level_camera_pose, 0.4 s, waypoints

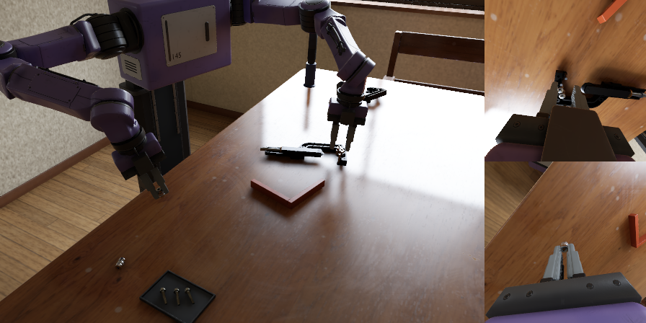R -191 527 733, 30 95 8, 86 -30 42, 13. L 259 547 963, -7 100 -2, -98 -7 18, 30. Camera 600, -1 53 85, 100 1 0
R452632433530595508586470542013 L565637491493600498402493518030

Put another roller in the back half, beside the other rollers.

R471623448575564520559423526000 L551626485449585486415453525030
